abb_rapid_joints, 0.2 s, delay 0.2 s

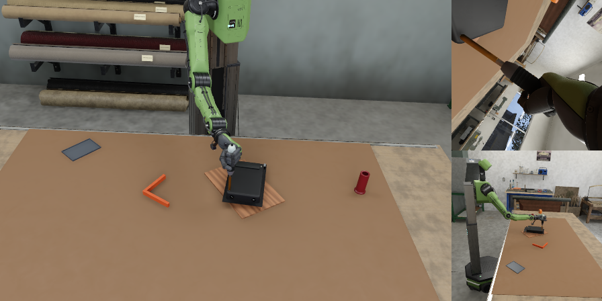R joints 32 9 55 -1 -83, 765 -304 990, 74 -67 -5, 67 74 -4, 0, tips 35 64 103, 20 38 68, 6 37 67, -9 34 61. Torso joints 791. Base. Camera 1845 -794 1953, -73 33 -60, 38 92 4
MoveAbsJ [31.6,8.8,55.0,-0.5,-82.6], vmax, fine, tool0;
g_MoveTo 0.0;
Set_thumb [34.7,63.6,103.1];
Set_index [20.0,37.6,67.8];
Set_middle [5.9,36.7,67.4];
Set_ring [-9.0,33.7,61.4];
Set_torso [791.1];
Set_base [0.0,0.0,0.0];

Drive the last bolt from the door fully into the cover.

MoveAbsJ [31.8,8.8,55.1,-1.1,-82.5], vmax, fine, tool0;
Set_thumb [33.9,65.2,102.2];
Set_index [20.5,44.6,57.9];
Set_middle [4.9,46.7,58.4];
Set_ring [-9.5,41.6,54.5];
